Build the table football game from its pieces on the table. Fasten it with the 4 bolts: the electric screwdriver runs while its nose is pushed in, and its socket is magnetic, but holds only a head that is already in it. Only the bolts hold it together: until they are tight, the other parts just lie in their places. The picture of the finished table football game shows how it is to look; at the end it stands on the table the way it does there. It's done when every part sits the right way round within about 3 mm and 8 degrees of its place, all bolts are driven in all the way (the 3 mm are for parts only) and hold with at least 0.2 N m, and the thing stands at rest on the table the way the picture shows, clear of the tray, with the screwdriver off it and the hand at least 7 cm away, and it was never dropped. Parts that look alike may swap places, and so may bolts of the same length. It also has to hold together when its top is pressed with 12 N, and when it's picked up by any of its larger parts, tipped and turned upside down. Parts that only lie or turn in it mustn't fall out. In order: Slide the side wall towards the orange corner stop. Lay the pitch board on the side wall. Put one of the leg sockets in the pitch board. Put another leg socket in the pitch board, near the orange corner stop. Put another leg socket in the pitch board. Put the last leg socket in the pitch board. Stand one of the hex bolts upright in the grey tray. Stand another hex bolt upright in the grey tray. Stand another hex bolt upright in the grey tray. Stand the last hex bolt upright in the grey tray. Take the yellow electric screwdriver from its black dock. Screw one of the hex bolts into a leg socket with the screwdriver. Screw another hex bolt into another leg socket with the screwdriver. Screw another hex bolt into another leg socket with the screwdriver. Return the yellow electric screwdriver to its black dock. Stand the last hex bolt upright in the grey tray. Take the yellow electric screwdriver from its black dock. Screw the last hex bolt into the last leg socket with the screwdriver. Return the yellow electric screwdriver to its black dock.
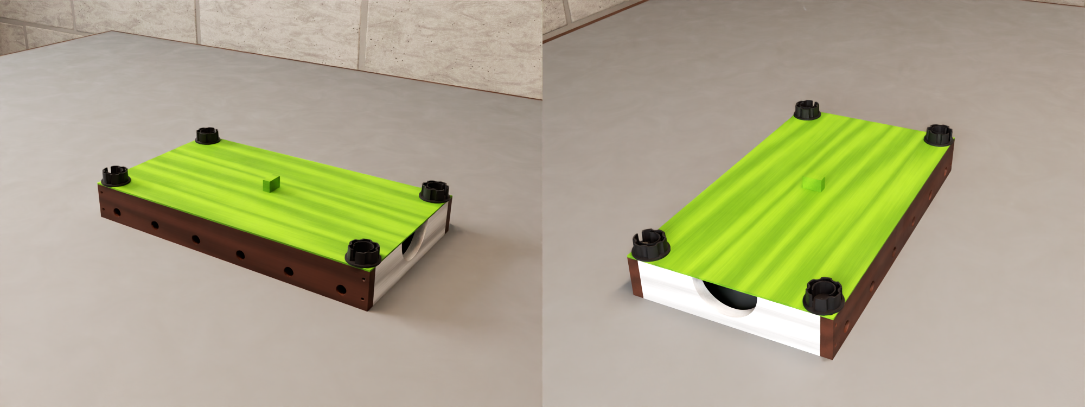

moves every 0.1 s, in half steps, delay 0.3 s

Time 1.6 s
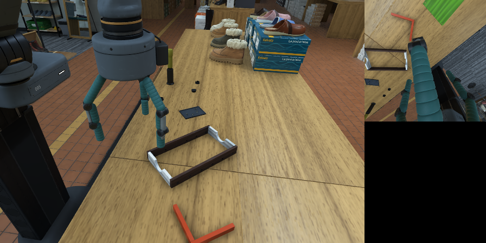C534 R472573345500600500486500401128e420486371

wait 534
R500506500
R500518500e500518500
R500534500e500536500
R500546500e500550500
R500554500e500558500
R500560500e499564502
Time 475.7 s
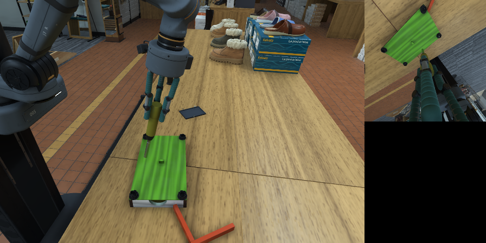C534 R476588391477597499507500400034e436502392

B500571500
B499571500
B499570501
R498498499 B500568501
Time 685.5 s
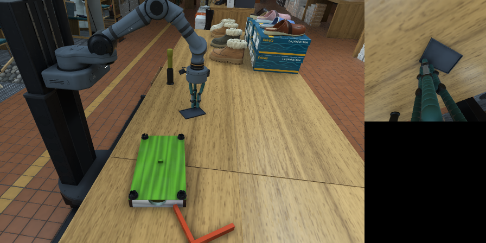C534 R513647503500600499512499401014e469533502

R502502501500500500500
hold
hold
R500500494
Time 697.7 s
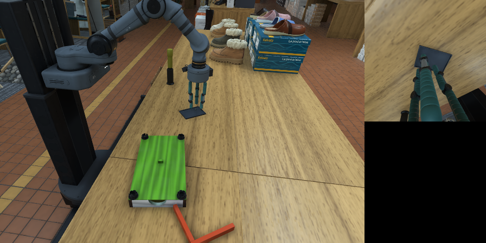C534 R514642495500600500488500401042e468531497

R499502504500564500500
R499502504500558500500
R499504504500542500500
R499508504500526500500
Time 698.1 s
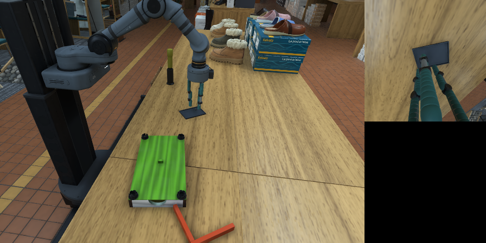C534 R514642496500600500442500419042e468531498

R499510502500512500500
hold
hold
hold
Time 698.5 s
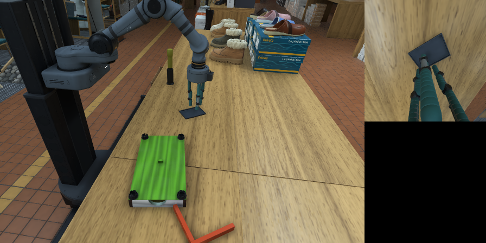C534 R513643497500600501422500438042e468531500

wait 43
R500500500500500500474
R500502500
R500504500
R500508500
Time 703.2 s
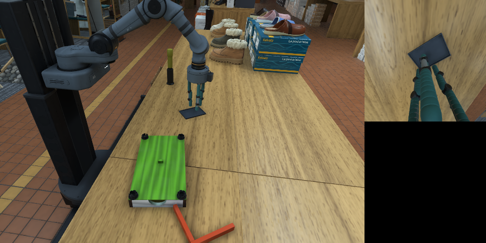C534 R513644497500600500422500438042e468532500

R500508500
R502508501
R503508499
R503508499
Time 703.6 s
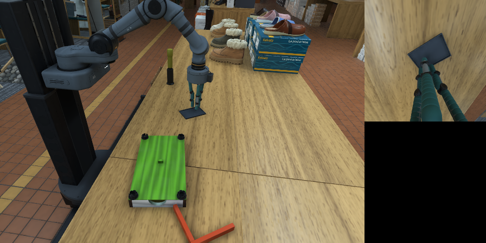C534 R513645497500600500422500438017e469532500

R500508500
R500506500
R500506500
R500506500
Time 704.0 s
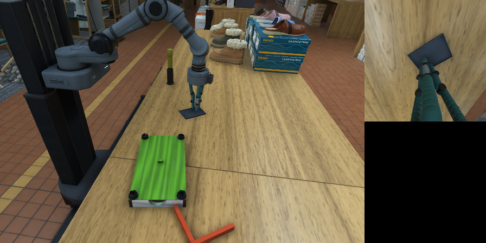C534 R514646497500600500422500438016e470534499

R500506500
hold
R501502498
R501502498
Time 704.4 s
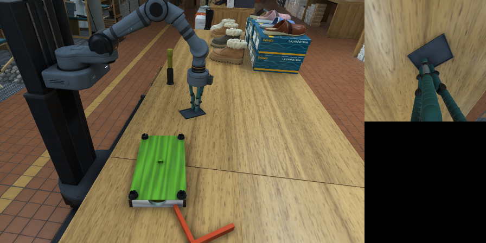C534 R514648497500600500422500438016e470534499

R501504498
hold
R500500500
hold
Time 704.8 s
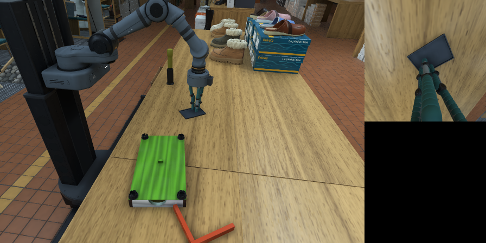C534 R514648497500600500422500438016e470535499

hold
hold
hold
hold
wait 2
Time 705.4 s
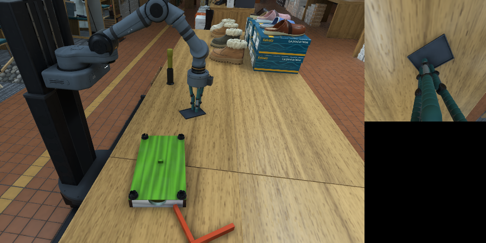C534 R514648497500600500422500438016e470535499

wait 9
R500502500
R500502500500500500491
hold
hold
hold
hold
hold
hold
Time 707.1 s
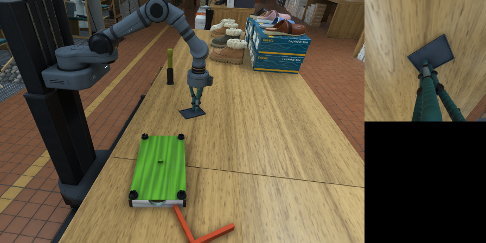C534 R514649497500600500422500438006e470535499

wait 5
R498492499
R499484497500498500500
R506482487500492500500
R514486475500484500500
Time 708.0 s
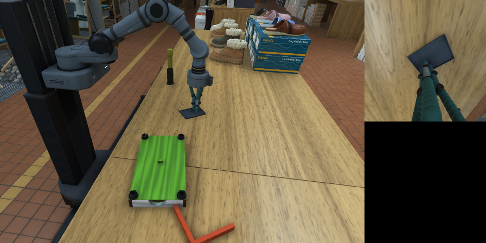C534 R514649497500600500422500438006e470535499

R521494458500476500500
R524500449500470500500
R525502447500470500500
R522504457500474500500
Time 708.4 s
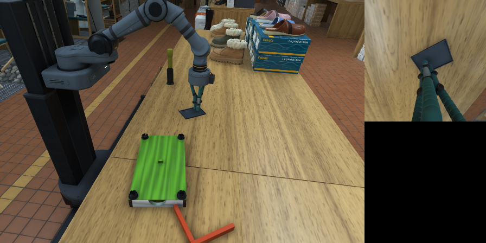C534 R516645493500600500427500432006e470534497

R515512471500482500500
R509520484500490500500
R506520494
R503516497
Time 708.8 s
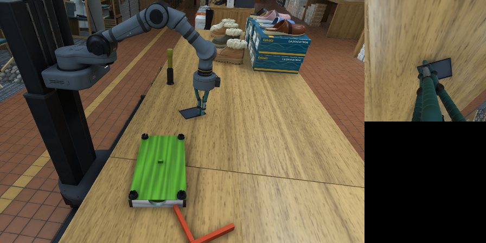C534 R520646483500600500443500418006e472539490

R501508498499500497500
R500502500
hold
hold
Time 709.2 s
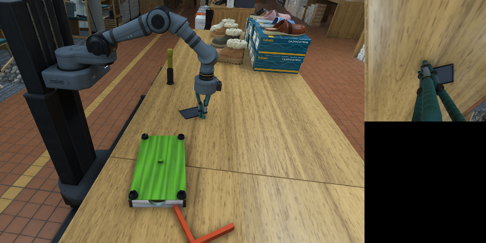C534 R521650481500600500445500417006e473543488

hold
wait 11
R500502500500500500510
hold
hold
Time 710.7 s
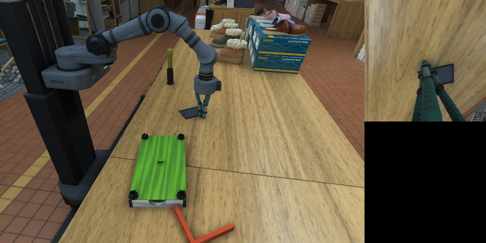C534 R521650481500600500445500417006e473542489

hold
R501502498505500504500
R502496494518500510500
R502492494529500515500
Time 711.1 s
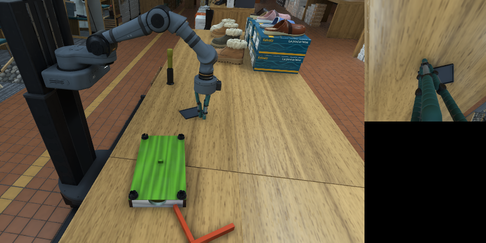C534 R521649481500600500445500416015e473542489

R500494500531500516500
R498496508524500512500
R496498511513500504500
R497500510
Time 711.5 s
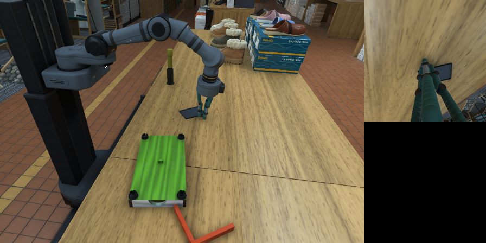C534 R522648480492599514445507417016e475549483

R496500507
R498500508
R497500510
R495500509498500499500
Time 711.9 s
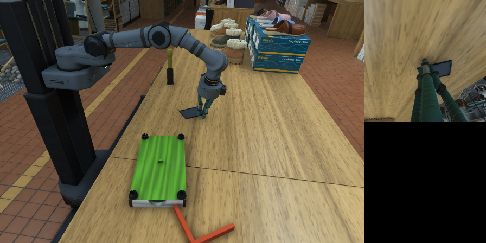C534 R521648482489597522444512418016e476555479

R496500505492500498500
R496498507490500497500
R498498508489500495500
R496498507487500494500
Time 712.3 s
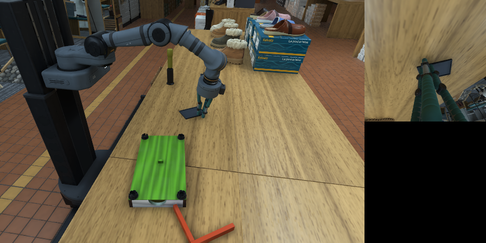C534 R520648483490597521444512418016e475553480

R495498509487498494500
R497498510487498494500
R497500510487500494500
R495500509489500496500
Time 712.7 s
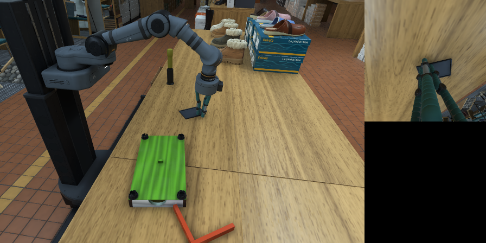C534 R520647484494599512445507417016e474546484

R495500509490500497500
R495502509494500498500
R496502507
R496502505
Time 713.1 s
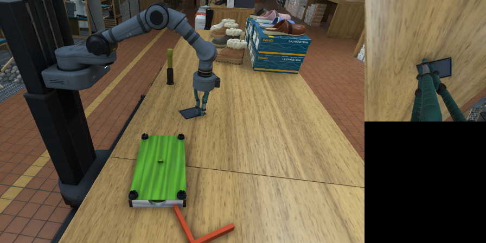C534 R519646485499600502445501416016e472540490

R496502505500500500500
hold
hold
hold
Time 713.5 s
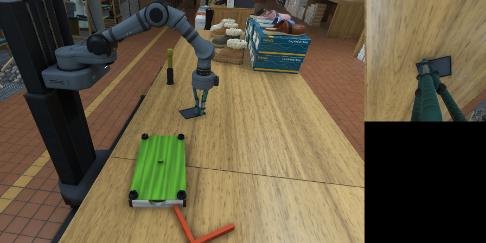C534 R519646486500600500445500416016e471538492

hold
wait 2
R500502500
R500498500
R500492500
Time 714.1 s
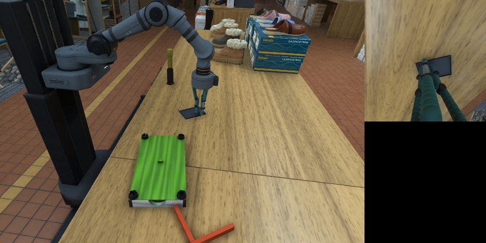C534 R518646487500600500445500416016e471537492

R500488500
R498488499500500500526
hold
R500500500
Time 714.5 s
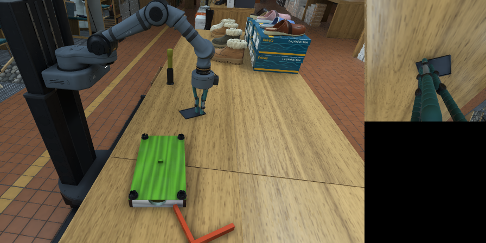C534 R518645487500600500445500416016e471537492

hold
hold
hold
hold
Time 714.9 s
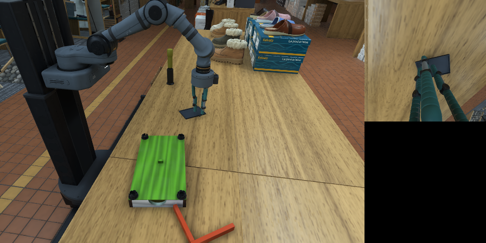C534 R518644487500600500445500416036e470536492

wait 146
R499496502
R499488502
R487484508
R469484518
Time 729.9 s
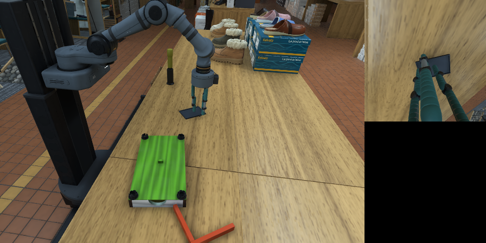C534 R518644487500600500445500416042e470536492

R458490527
R453500529
R463510524
R483516514
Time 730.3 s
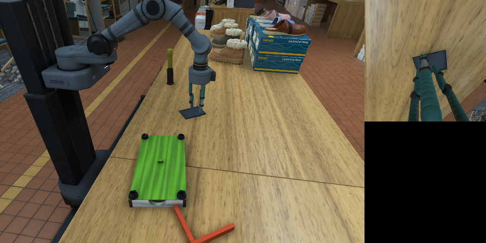C534 R514641489500600500445501416042e468532494

R495514503
hold
hold
hold
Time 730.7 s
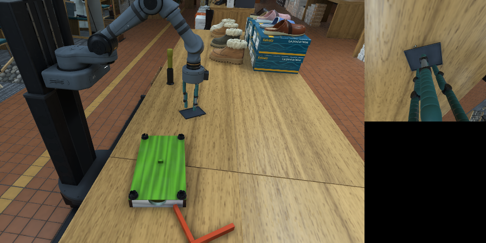C534 R508643494500600500445500416042e465528497

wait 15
R500500500500500500496
R500504500
R500508500
R500512500
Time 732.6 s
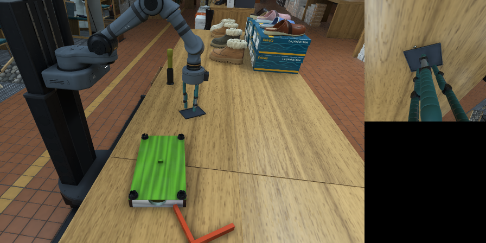C534 R508643493500600500445500416042e466528497

R503512499
R503512499
R501510498
R501508498
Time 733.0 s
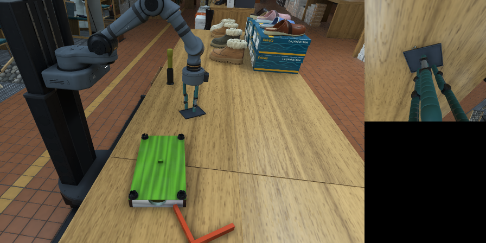C534 R508645493500600500445500416038e466529497

R500506500
R500506500
R497504501
R497504501
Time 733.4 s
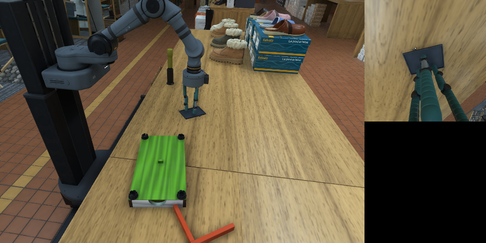C534 R508647493500600500445500416038e467531496

hold
R500504500
R499504502
R500500500
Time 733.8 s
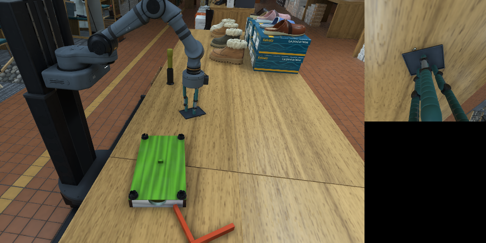C534 R508648493500600500445500416038e468531496

hold
hold
hold
hold
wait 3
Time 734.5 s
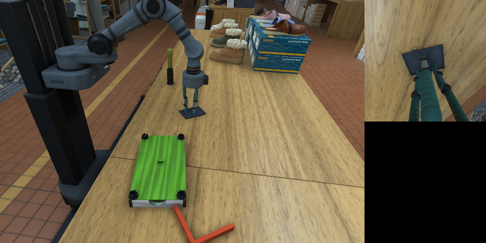C534 R508648493500600500445500416038e468531496

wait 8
R499500504
R496500507
R495500509
R496500507
R494500513
R490500518
R488500524501500503500
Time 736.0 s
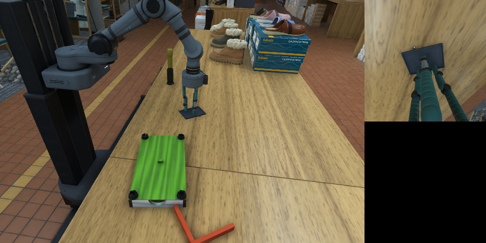C534 R508648494500600500445500416038e468531497

R488500524
R488502524
R488502524
R488502524
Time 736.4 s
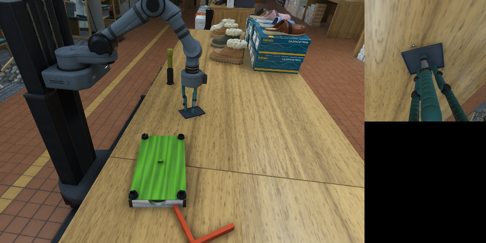C534 R507648495501600500445500417037e467530498

R488502524501500503504
R490498518
R495492511
R501488498502500501500
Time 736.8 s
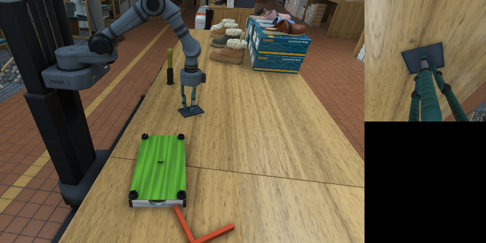C534 R505648498500600500445500416037e467529500

R507484483
R512486474
R512488476
R507494485
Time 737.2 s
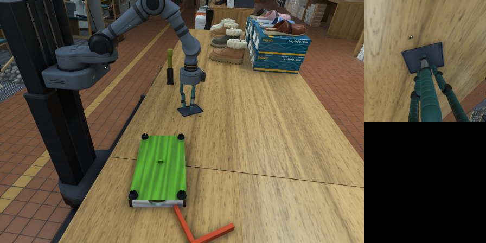C534 R505647500499600500445500416041e466529501

hold
hold
hold
hold
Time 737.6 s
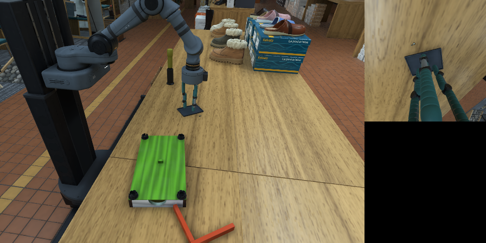C534 R507644495500600500445500416042e466528498

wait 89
R500498500
R503492497500494500500
R506488494500486500500
R516492484500468500500
R527498475500450500500
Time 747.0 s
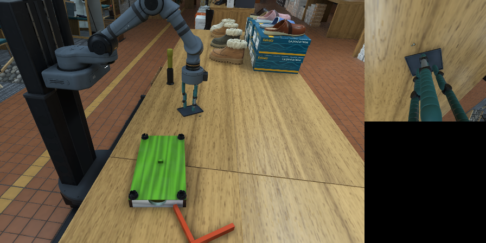C534 R507644495500600500445500416042e466528498

R531504468500440500500
R534504466500434500500
R533500468500436500500
R528498471500442500500
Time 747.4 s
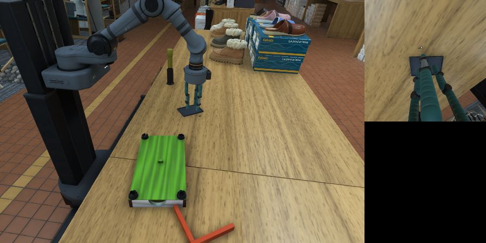C534 R511643491500600500471500404042e466529495

R519504479500460500500
R511508487501478498500
R504508495501492498500
R501502498500498500500
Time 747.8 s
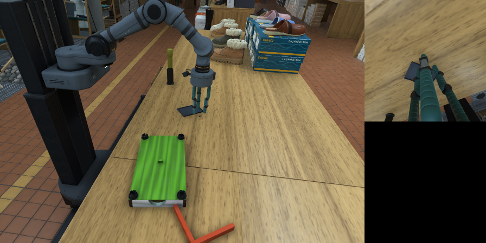C534 R517643484499600500515500401042e469535490

hold
hold
hold
hold
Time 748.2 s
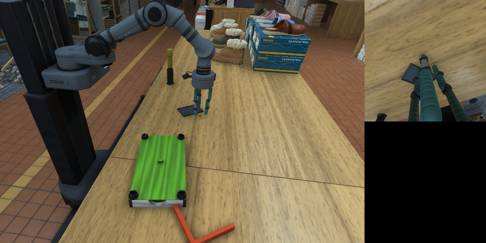C534 R518644483499600500522500402042e470537489

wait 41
R500502500500500500474
R500504500
R500506500500498500500
R500508500
R498508499500498500500
R499508497500498500500
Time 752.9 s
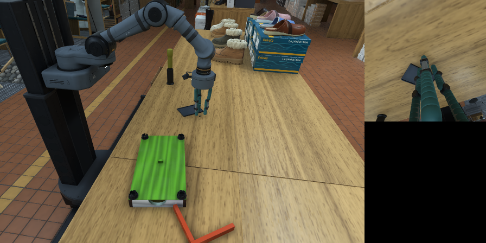C534 R518644483499600500521500402029e470537489

R501506498
R501508498500498500500
R500510500
R500510500
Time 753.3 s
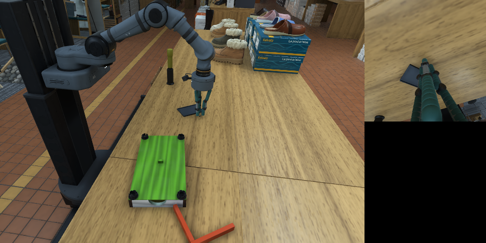C534 R518646483499600500523500403016e471538488

R500508500
R503508499
R503506499
R500504500
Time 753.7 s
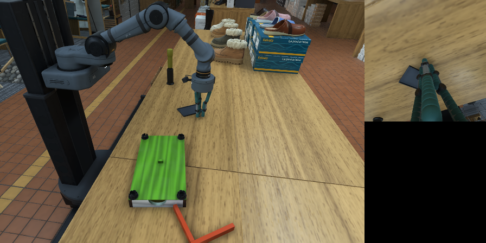C534 R518648483499600500524500403016e471539488

hold
hold
R500500500500500500491
hold
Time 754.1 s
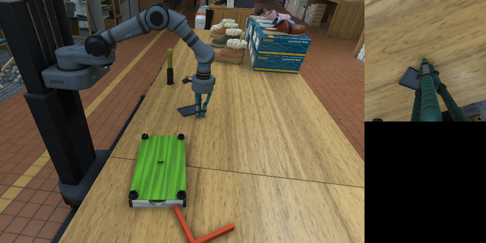C534 R518649483499600500524500403016e472540488

hold
hold
hold
hold
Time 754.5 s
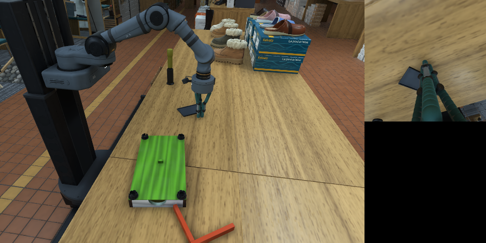C534 R518649483499600500524500403006e472540488

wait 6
R500490500
R500476500
R499474502500494500500
R499484502500484500500
R501492503500472500500
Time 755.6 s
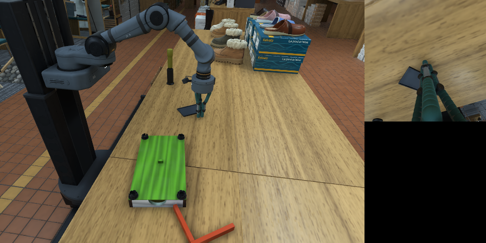C534 R518648483499600500524500403006e472539488

R501498503500464500500
R501500503500462500500
R501502504500462500500
R501502504500462500500
